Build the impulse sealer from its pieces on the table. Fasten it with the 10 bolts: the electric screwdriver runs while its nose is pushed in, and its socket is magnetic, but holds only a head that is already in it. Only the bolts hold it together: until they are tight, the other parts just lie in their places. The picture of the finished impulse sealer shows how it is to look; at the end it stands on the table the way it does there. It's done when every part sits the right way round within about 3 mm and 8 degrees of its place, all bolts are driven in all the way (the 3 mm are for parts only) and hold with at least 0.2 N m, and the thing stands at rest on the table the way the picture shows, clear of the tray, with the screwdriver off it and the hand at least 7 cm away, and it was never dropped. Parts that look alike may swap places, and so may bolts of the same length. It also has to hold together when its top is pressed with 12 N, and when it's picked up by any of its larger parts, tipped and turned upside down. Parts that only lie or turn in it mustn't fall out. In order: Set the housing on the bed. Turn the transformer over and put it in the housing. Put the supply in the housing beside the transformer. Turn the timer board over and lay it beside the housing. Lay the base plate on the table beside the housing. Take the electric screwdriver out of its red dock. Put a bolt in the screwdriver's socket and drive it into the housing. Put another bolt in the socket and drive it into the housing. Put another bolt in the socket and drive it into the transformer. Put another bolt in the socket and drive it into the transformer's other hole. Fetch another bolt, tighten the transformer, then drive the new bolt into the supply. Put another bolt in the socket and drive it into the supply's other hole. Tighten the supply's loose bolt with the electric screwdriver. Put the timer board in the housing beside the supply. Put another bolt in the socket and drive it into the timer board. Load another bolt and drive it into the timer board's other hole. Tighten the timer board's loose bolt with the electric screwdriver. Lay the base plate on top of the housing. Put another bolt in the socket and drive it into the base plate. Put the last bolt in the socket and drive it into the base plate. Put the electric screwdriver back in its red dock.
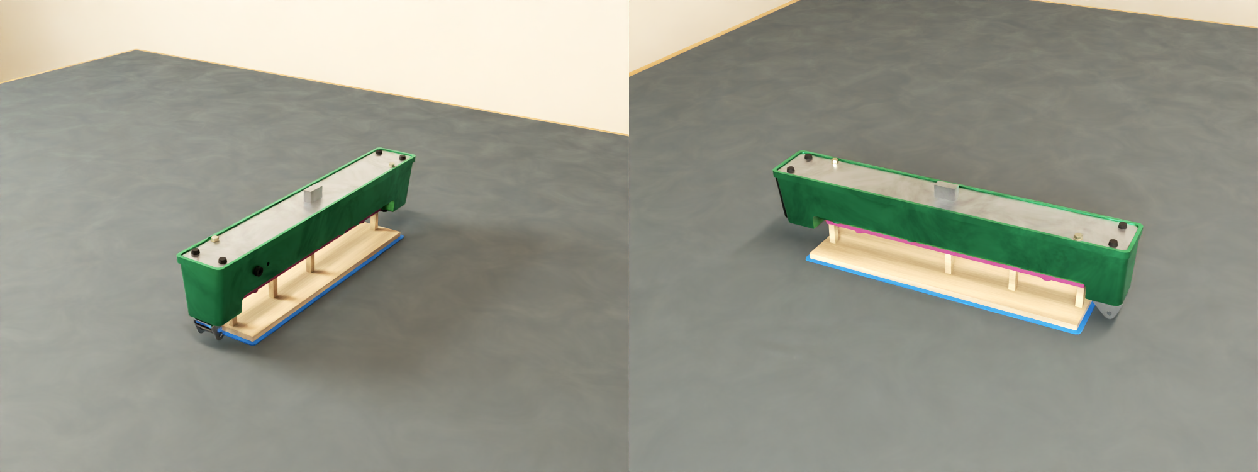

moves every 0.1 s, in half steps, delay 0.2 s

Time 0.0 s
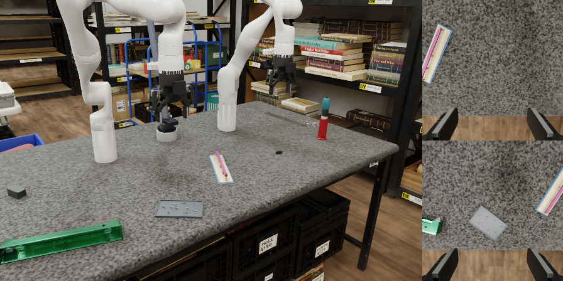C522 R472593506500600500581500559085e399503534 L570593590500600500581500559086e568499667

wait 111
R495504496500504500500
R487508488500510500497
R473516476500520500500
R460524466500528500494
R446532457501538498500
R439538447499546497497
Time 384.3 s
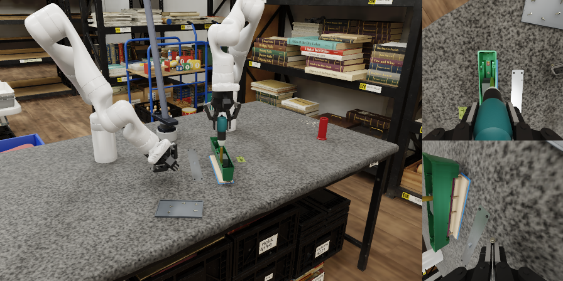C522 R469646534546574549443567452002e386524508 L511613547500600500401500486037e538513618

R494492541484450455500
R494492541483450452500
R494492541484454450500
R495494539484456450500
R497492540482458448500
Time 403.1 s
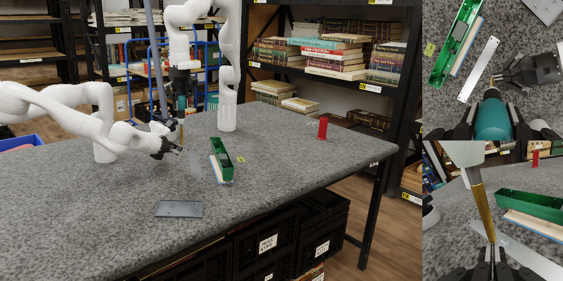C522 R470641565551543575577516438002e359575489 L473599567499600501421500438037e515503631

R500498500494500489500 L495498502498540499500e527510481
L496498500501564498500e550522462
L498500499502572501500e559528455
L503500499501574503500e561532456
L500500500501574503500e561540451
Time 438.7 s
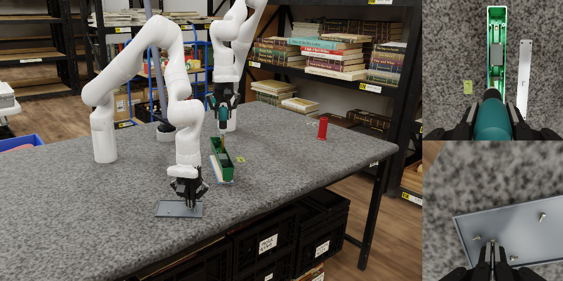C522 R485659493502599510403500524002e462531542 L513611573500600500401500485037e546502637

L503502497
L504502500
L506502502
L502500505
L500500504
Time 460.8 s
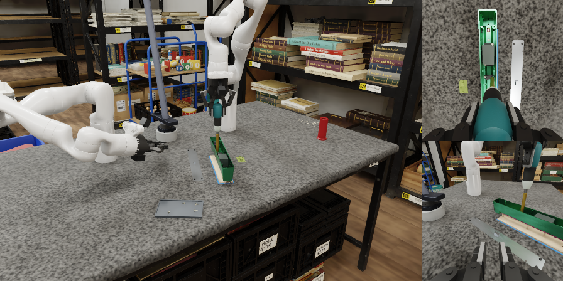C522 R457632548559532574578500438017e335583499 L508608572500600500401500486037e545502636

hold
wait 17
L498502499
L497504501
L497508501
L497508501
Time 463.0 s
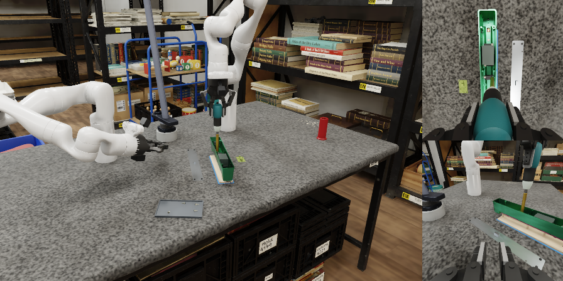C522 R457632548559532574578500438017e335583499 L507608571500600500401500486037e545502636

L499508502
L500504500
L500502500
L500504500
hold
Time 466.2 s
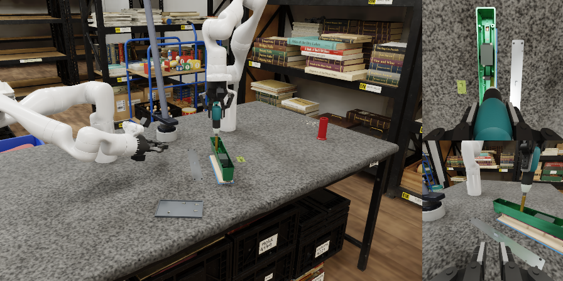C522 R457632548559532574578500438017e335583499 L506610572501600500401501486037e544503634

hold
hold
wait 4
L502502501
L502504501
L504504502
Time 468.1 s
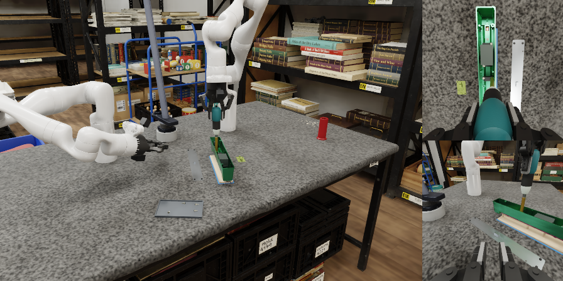C522 R457632548559532574578500438017e335583498 L506611572501600500401501486037e545504634

L504500500
hold
L501500503
L499500502
L497500501500500500500
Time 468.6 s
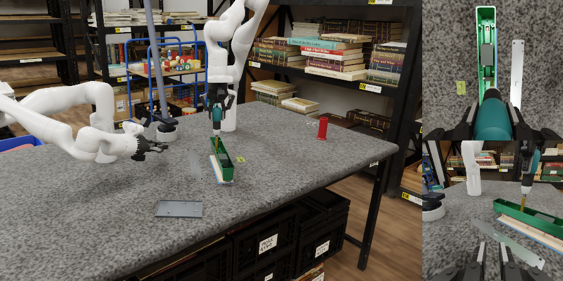C522 R457632548559532574578500438017e335583499 L507611571500600500401500486037e546504634

hold
hold
hold
hold
hold
hold
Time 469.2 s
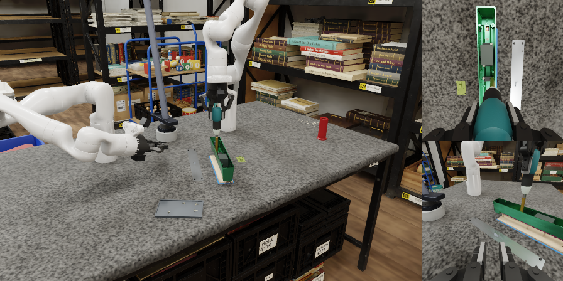C522 R457632548559532574578500438017e335583499 L507611572500600500401500486037e546503634

hold
hold
L500502500
L500504500
L501508498
L500512500
L502514501
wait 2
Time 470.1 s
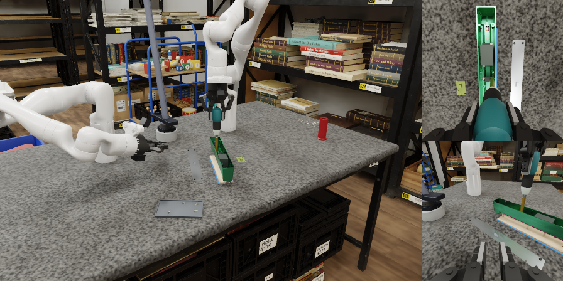C522 R457632548559532574578500438017e335583499 L507612572500600500401500486037e546504634

hold
L500510500
hold
hold
hold
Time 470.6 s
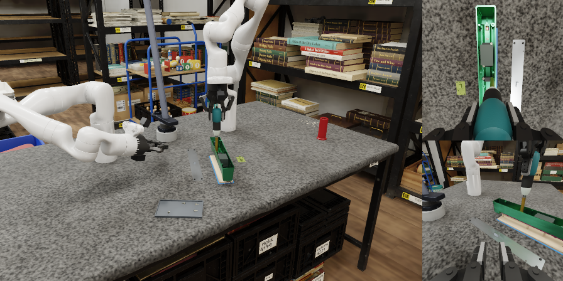C522 R457632548559532574578500438017e335583499 L507612571500600500401500486037e546504634

L502510501
hold
L500510500
L500510500
hold
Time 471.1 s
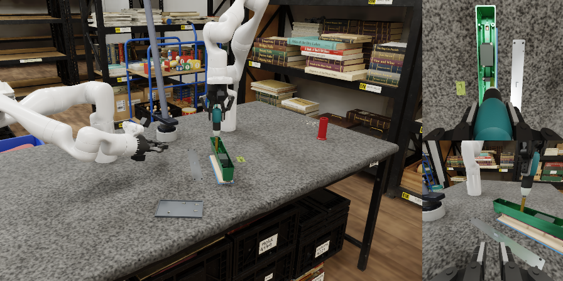C522 R457632548559532574578500438017e335583499 L507613571500600500401500486037e546504633

L502510501
hold
hold
hold
L500510500
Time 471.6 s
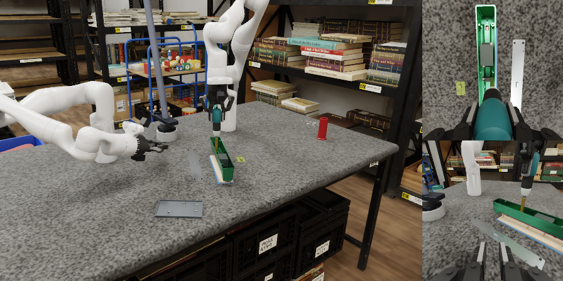C522 R457632548559532574578500438017e335583499 L507613571500600500401500486037e546504633

hold
hold
L502510501
hold
hold
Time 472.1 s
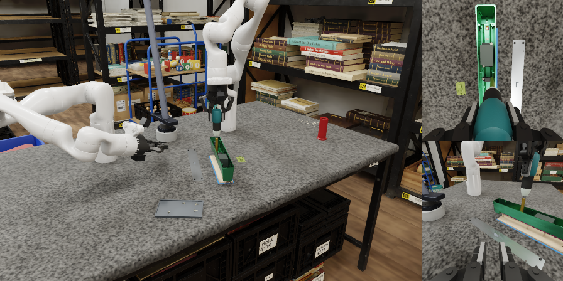C522 R457632548559532574578500438017e335583499 L507613571500600500401500486037e546504633

hold
hold
hold
hold
hold
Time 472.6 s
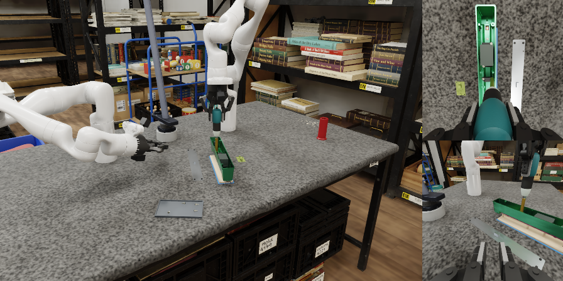C522 R457632548559532574578500438017e335583499 L507613571500600500401500486037e546504633

hold
hold
hold
hold
hold
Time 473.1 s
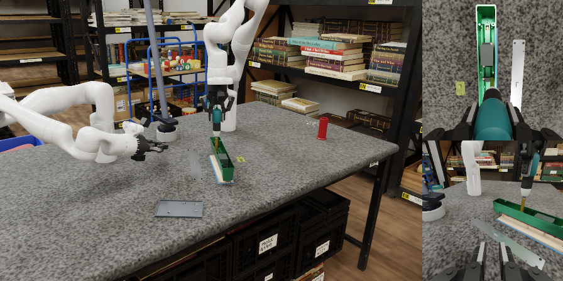C522 R457632548559532574578500438017e335583499 L507613571500600500401500486037e546504633

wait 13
L500498500
L499466502
L505444504
L523450503
L535486504
L533514503
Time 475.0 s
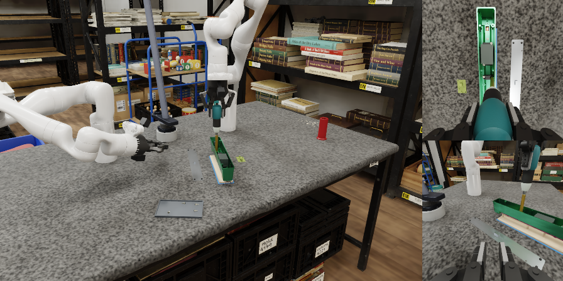C522 R457632548559532574578500438017e335583499 L507607572500600499401500486037e546502636

L517522500
L508522501
L503516499
L498508499
L498506499
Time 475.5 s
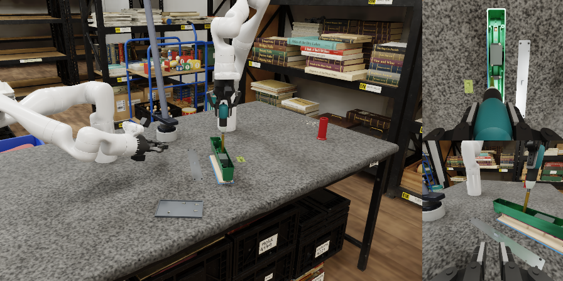C522 R457632548559532574578500438017e335583499 L513609573500600500401500486037e548502638

hold
hold
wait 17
L502502501
L502498501
L500494500
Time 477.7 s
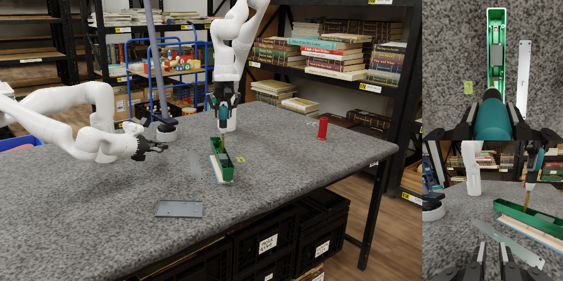C522 R457632548559532574578500438017e335583499 L513610572500600500401500486037e548502637

L500492500
hold
L500500500
L500504500
L502506501
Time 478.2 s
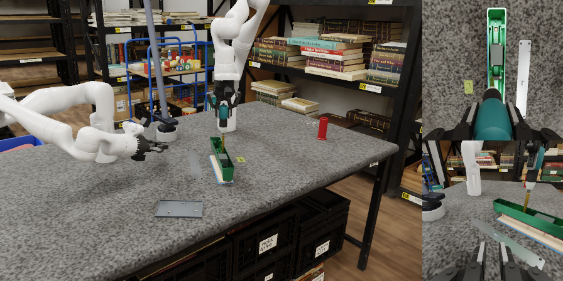C522 R457632548559532574578500438017e335583499 L513609572500600500401500486037e548502638

L500504500
hold
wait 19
L501496503
L501492503
hold
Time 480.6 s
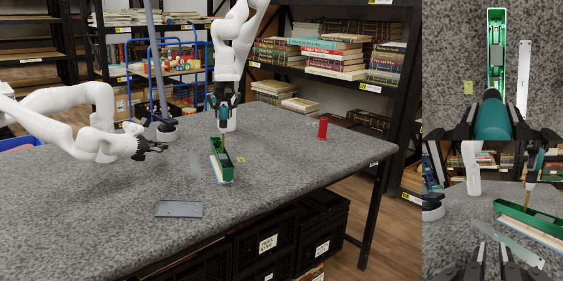C522 R457632548559532574578500438017e335583499 L513610572500600500401500486037e548502637

hold
L500500500
L500504500
L500506500
L500504500
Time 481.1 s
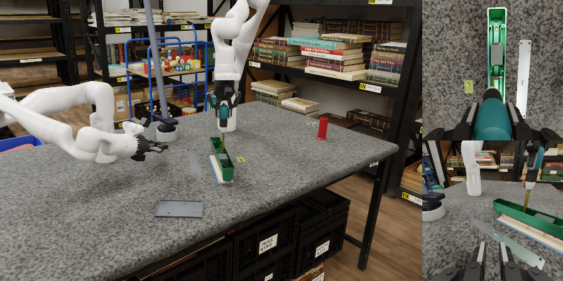C522 R457632548559532574578500438017e335583499 L513609573500600500401500486037e548502638

hold
hold
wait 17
L500502500
L498504499
L499506497
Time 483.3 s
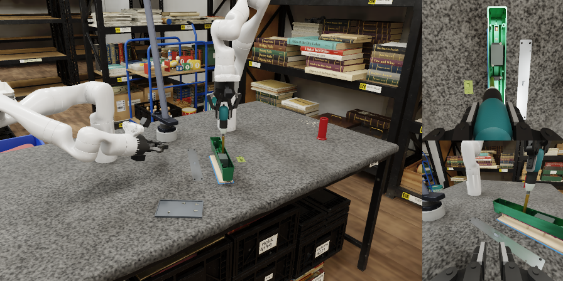C522 R457632548559532574578500438017e335583499 L513611573500600500401500486037e548502637

L500502496
L503500499
L503500503
L500500504
L496500505
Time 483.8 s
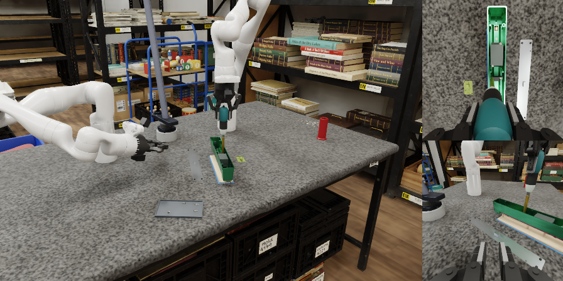C522 R457632548559532574578500438017e335583498 L513611572499600500401499486037e548503636

L495500502
L494500500
hold
L498498495
L500498496
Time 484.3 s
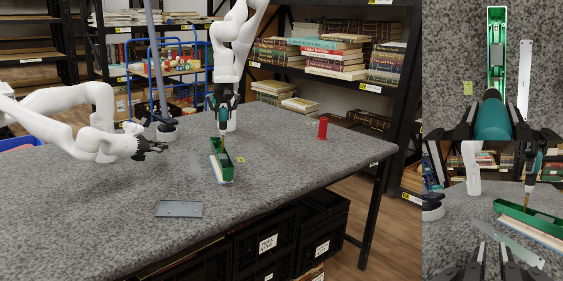C522 R457632548559532574578500438017e335583499 L513612573501600499401500486037e547502637

L502498496
L502498501
L501498503
hold
hold
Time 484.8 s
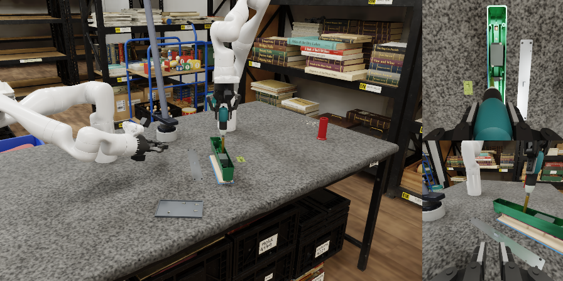C522 R457632548559532574578500438017e335583499 L513612572500600500401500486037e548503636

L498498499
Le506504496
hold
hold
hold
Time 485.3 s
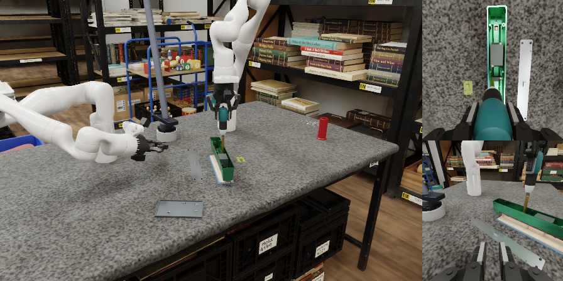C522 R457632548559532574578500438017e335583499 L513612572500600500401500486037e548503637

hold
L500498500
hold
hold
L500500500
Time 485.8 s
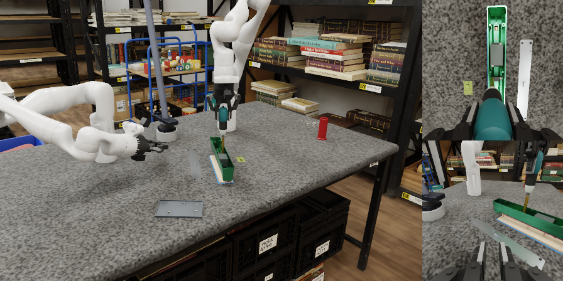C522 R457632548559532574578500438017e335583499 L513612572500600500401500486037e548503636

L500502500
L500506500
L500508500
hold
L500508500
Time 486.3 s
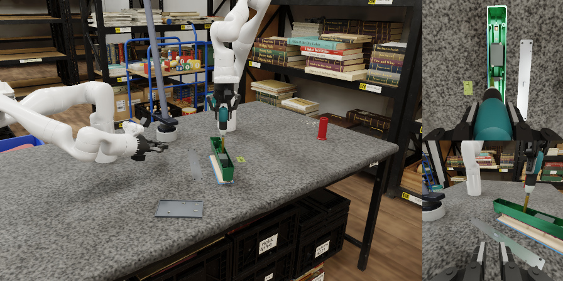C522 R457632548559532574578500438017e335583499 L513612572500600500401500486037e548503636

hold
L500508500
L500508500
hold
L499510502
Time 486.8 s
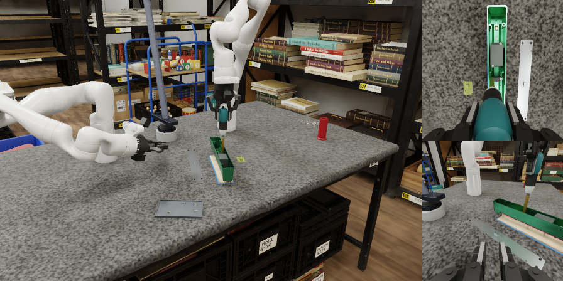C522 R457632548559532574578500438017e335583499 L513612572500600500401500486037e548503636

hold
hold
L500508500
L500510500
hold
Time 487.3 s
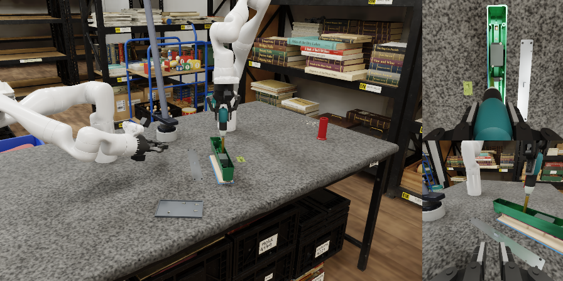C522 R457632548559532574578500438017e335583499 L513613572500600500401500486037e548503636

L500510500
hold
L500510500
hold
hold
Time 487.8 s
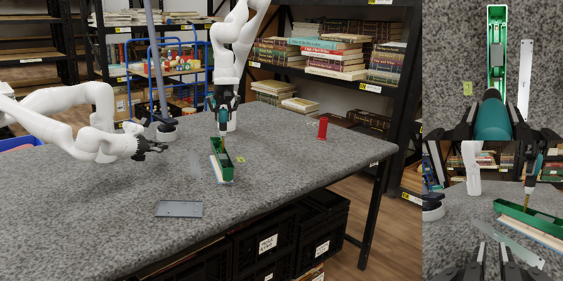C522 R457632548559532574578500438017e335583499 L513613572500600500401500486037e548503636

hold
hold
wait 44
R504500502499502502504 L499492502
R512496507498504506500 L499458502
R526492515494506510513 L499434502
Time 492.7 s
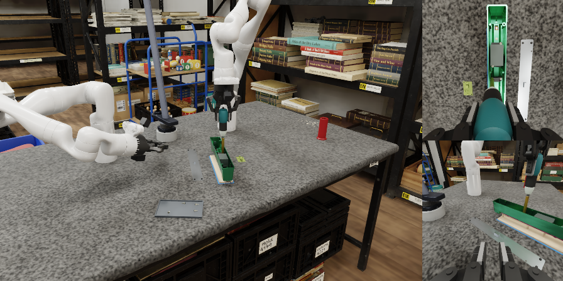C522 R457632548559532574578500438017e335583499 L513613572500600500401500486037e548503636

R543484522490510515500 L500426500
R560480529486514523512 L512446507
R570478535484516528500 L528464520
R576480542482518529505 L548476535
R580484543481520531500 L565488548e517480563
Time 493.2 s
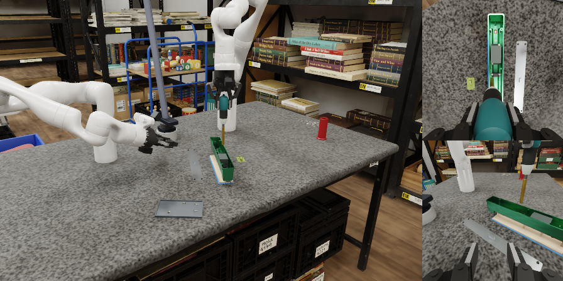C522 R466629553560544567573505432049e345567496 L514600573500600500401500486037e547500642

R581488544480520533500 L575496554
R580496541481520531500 L573498554
R577500540482518527500 L568496549
R568500534483516526500 L562498545
R561498531484514524500 L557498540
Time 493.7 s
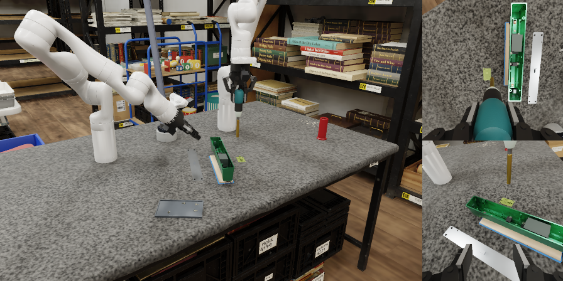C522 R487626564552570549559512420054e383526507 L530597585499600500401499486037e550494658

R557498530485514522500 L553498539
R555500529485514520500 L550498536
R554502526486514518500 L550498536e495494533
R550504525488512519500 L548498537
R550508527487512521500 L548498537
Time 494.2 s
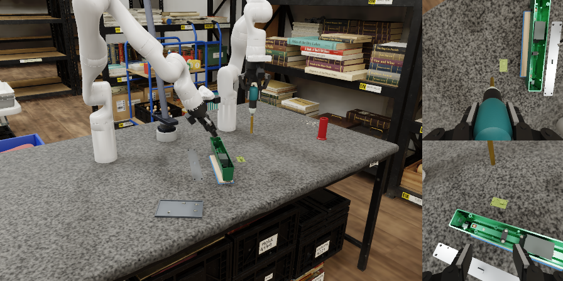C522 R503626573541585533545513412054e414506534 L545597596499600500401499486037e548491671

R550516527485512522500 L550498536
R550522527485512522500 L551496538
R550530527484514524500 L551498538
R553544528483516526500 L550498536
R556554532482516529500 L547498534
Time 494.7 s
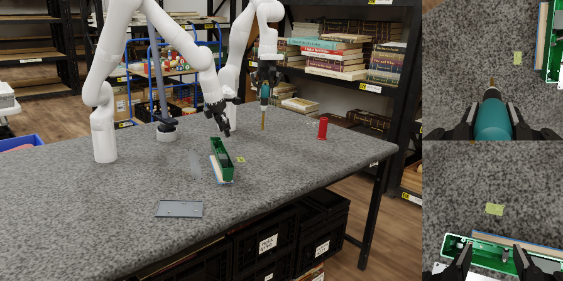C522 R517630580526594519532510406054e436504555 L558596606499600500401499486037e545490679

R553556528482516529500 L535498525
R548548526484514524500 L524498516
R532538517489510517500 L512498507
R518524509492506510500 L504498502501500498500
R509510504
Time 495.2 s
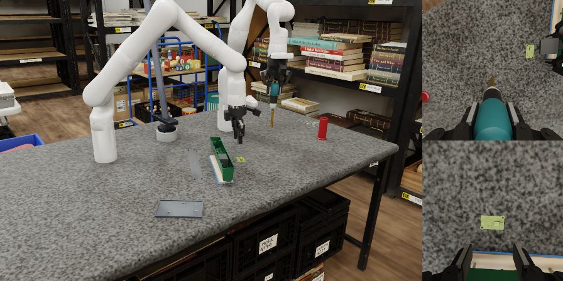C522 R531641587505600503517503401054e463518573 L569596613499600500401499486037e543489682

hold
R499502497500500500500
hold
L500498500
R500500500
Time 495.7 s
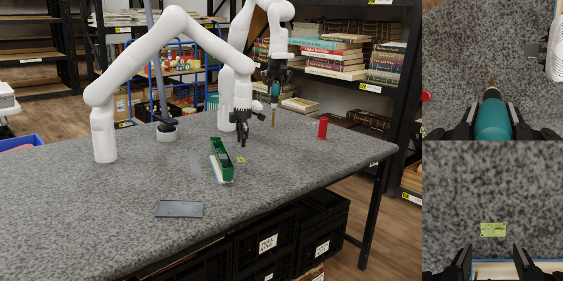C522 R533644588500600500514500401054e468523577 L569596614500600500401500486037e543489682

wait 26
R500510500
R502524501
R500538500
R502542501
R500544500
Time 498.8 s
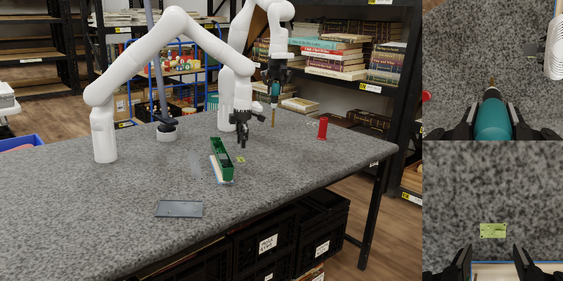C522 R534647588500600500514500401054e469524577 L569596614500600500401500486037e543489682

R500540500
R500534500
R503526499
R500520500
R500514500
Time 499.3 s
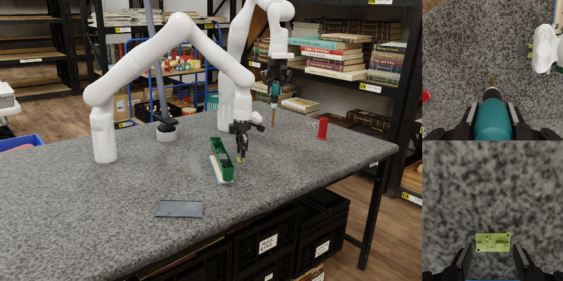C522 R534657588500600500514500401054e473529577 L569596614500600500401500486037e543489682

hold
hold
R500500500500500500460
R500500500500500500460
R500500500500500500460
R500500500500500500460
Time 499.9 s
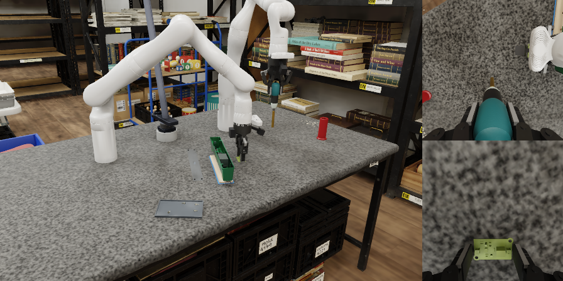C522 R534660588500600500514500401054e474531577 L569596614500600500401500486037e543489682

R500500500500500500490
R500500500500500500490
R500500500500500500490
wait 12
R500496500
R500486500
R498468499
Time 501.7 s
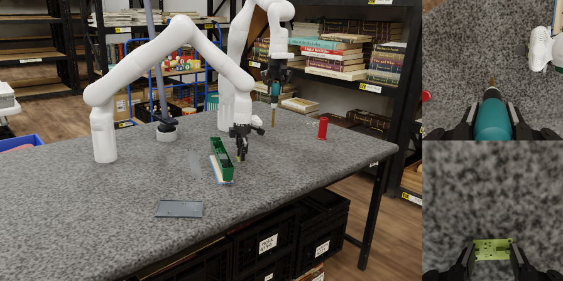C522 R534660588500600500514500401045e474531577 L569596614500600500401500486037e543489682

R492446499
R480430496
R465418495
R455418493
R448424494
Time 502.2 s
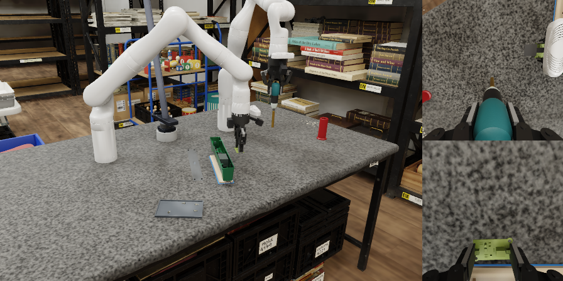C522 R531648588501600500514500401045e469524576 L569596614500600500401500486037e543489682

R442444494
R433482490
R433514490
R447526493
R467516495
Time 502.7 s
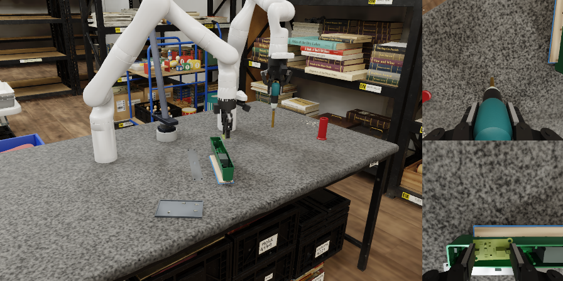C522 R515635586500600500514500401045e453510575 L569596614500600500401500486037e543489682

R482510497500500500500
R494502498
hold
hold
hold
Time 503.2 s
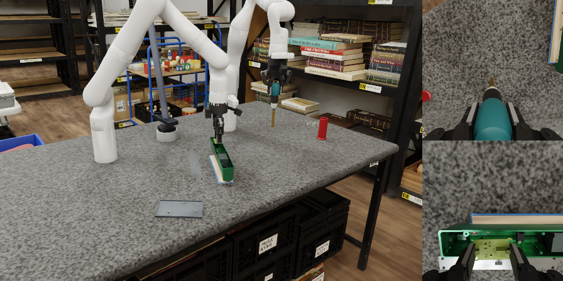C522 R509638585501600500514500401045e450507574 L569596614500600500401500486037e543489682

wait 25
R500504500
R500512500498502499500
R500524500
R500534500
R498536499
R498534499
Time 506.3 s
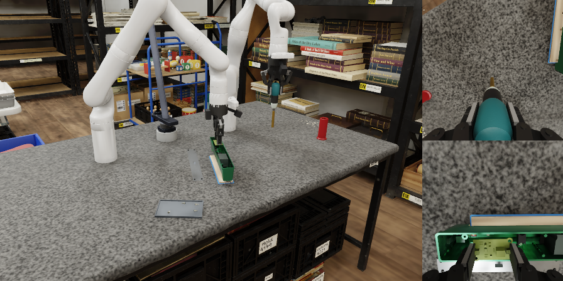C522 R509641585501600499513499401045e451508575 L569596614500600500401500486037e543489682

R500526500498500499500
R500518500
R500508500
R500504500
R499506502
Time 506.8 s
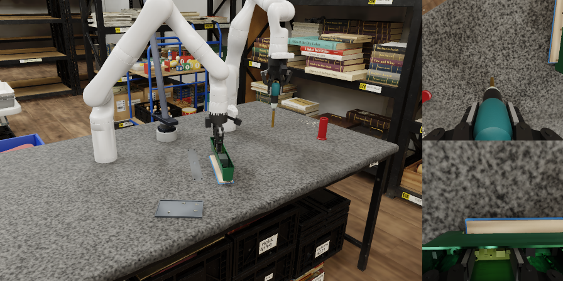C522 R509649585500600498513498401045e456512575 L569596614500600500401500486037e543489682

R500504500
R500504500
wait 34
R500504500502500501514
R500504500502500501507
R499496502500500500509
